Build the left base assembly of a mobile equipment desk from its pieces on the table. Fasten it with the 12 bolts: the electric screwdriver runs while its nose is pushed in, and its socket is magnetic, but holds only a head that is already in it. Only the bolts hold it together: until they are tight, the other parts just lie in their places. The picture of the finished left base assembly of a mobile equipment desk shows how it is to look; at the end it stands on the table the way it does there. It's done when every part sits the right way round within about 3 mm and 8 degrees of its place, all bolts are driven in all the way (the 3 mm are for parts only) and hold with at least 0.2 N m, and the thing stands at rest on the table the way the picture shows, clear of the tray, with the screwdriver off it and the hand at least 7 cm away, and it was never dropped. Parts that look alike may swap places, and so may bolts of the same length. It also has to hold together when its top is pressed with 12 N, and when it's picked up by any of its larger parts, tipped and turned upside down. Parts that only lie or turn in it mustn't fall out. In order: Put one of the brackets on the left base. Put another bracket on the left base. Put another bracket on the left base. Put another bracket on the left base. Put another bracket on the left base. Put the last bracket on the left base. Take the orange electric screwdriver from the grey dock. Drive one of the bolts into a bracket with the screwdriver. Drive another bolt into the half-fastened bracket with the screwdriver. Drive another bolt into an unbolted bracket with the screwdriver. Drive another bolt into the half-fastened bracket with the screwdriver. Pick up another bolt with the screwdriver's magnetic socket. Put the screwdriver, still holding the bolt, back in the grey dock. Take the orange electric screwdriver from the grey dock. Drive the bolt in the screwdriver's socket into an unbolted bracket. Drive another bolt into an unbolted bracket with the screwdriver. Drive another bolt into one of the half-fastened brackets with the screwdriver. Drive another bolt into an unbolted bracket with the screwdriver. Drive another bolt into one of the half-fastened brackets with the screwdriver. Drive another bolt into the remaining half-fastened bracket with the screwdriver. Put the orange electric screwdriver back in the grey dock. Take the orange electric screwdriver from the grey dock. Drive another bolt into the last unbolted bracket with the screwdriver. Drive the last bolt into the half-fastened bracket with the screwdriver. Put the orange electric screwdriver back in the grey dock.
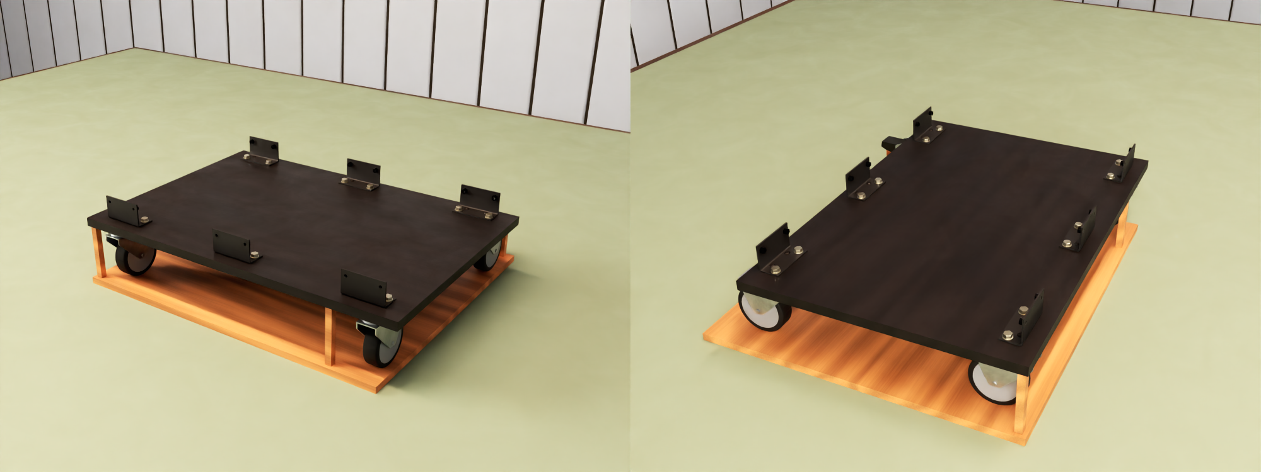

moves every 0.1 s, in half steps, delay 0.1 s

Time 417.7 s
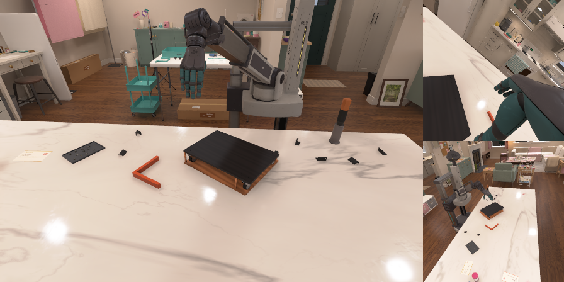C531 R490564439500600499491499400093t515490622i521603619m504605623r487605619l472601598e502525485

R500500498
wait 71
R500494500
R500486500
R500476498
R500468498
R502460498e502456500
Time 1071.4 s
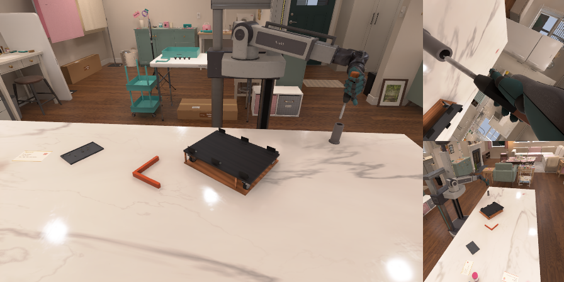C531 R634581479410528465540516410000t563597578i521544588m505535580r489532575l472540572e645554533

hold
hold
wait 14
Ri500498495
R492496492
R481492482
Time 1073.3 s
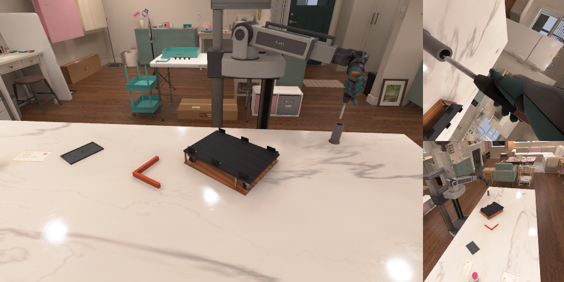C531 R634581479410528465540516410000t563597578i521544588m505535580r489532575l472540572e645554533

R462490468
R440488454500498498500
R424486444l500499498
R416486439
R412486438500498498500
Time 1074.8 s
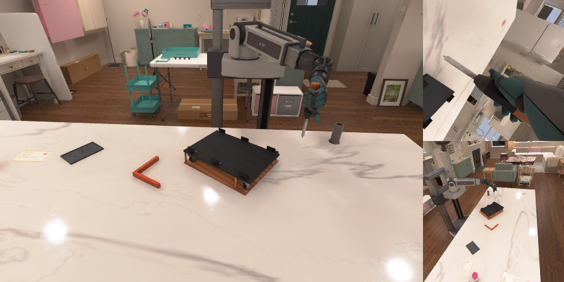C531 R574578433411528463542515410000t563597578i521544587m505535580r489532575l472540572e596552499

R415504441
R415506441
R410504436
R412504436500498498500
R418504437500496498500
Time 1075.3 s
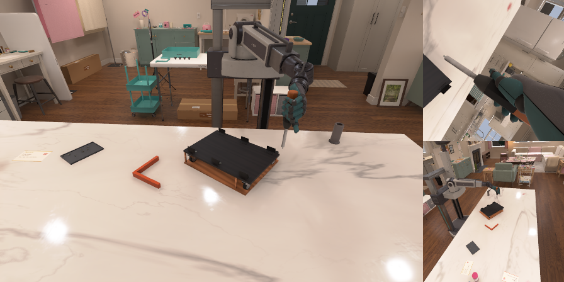C531 R551579416412528462543515411000t563597578i521544587m505535580r489532575l472540572e578553485

R418508437
R419512441i500498495
R422514444498498498500
R429516449498496498500
R441514458
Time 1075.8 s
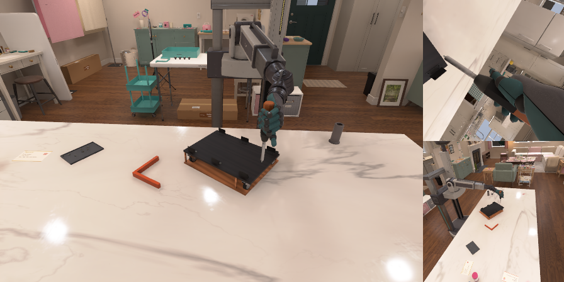C531 R530582400413528460545513411000t563597578i521544587m505535580r489532575l472540572e560556470

R456510469l500499498
R471508480
R481506488
R490502492
Rl500499497
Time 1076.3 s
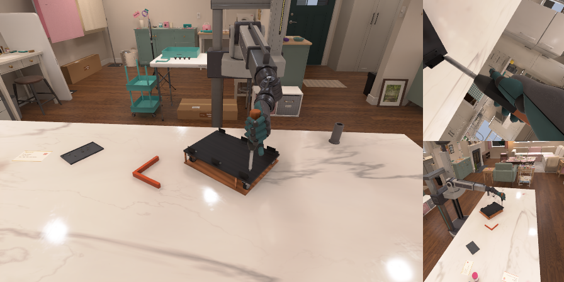C531 R520585394413528459545513412000t563597578i521544587m505535580r489532575l472539572e550559463

hold
hold
hold
hold
hold
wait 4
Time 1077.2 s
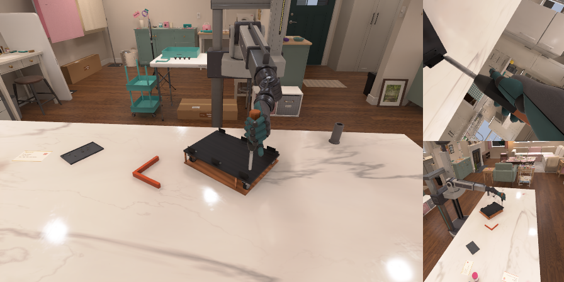C531 R520585393413528459546513412000t563597578i521544587m505535580r489532575l472539572e550559462

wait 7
R498500500i500498495
R498502500
R498506500
R498508500r500500494
R498508500
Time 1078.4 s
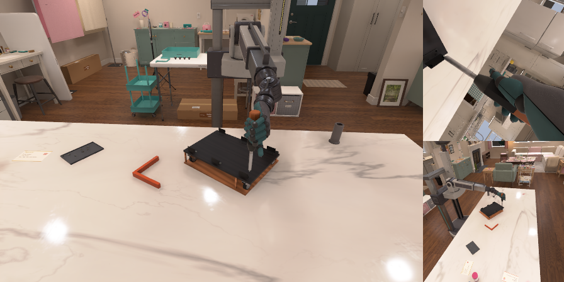C531 R520586393413528459546513412000t563597578i521544587m505535580r489532575l472539572e550560462

R498508500
R500508498
R500508498
R498510498
R498510498
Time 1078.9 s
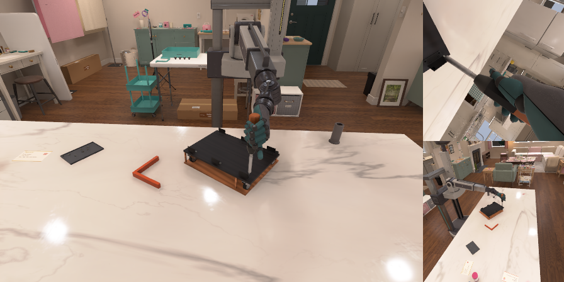C531 R520588393413528459546513412000t563597578i521544587m505535580r489532575l472539572e550562462

R498508498
R498508500
R497508503
R499506504
R503504503
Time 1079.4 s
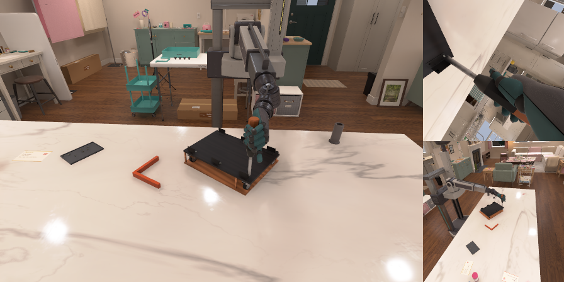C531 R520591393413528459546513412000t563597578i521544587m505535580r489532575l472539572e549564462

R502502500
R497502495
R494502491
R496502491i500498495
R501502494
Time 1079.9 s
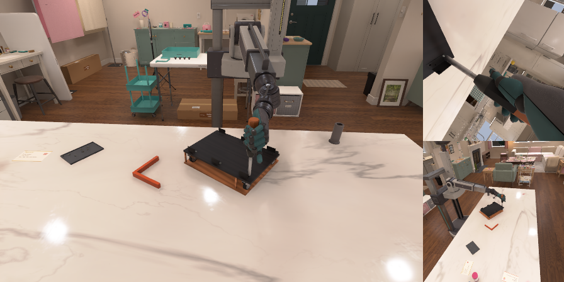C531 R520591393413528459546513412000t563597578i521543587m505535580r489532575l472539572e549564461

R504498501
R506498507i500498495
R500500508
R495500507
R492500502
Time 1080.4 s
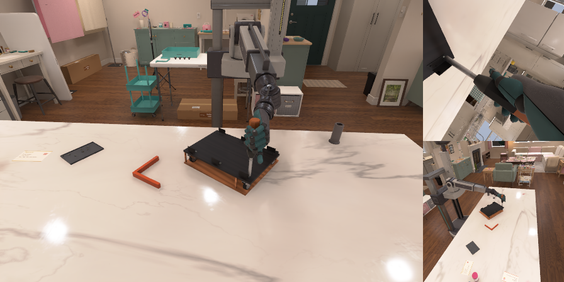C531 R521591393413527459546513412000t563597578i521543587m505535580r489532575l472539572e550565462

R493500495
R494500491
R498498492
R503498495
R504498499
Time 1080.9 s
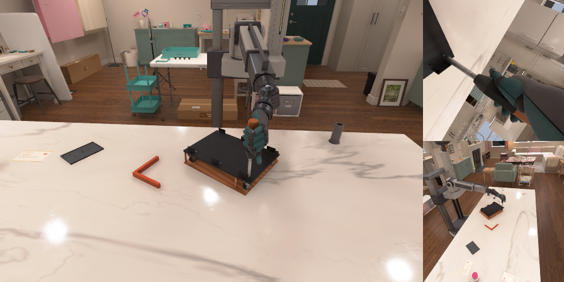C531 R520592392413528459546513412000t563597578i521543587m505535580r489532575l472539572e549565461

R501498506
R498500511
hold
R496500499
R497500495
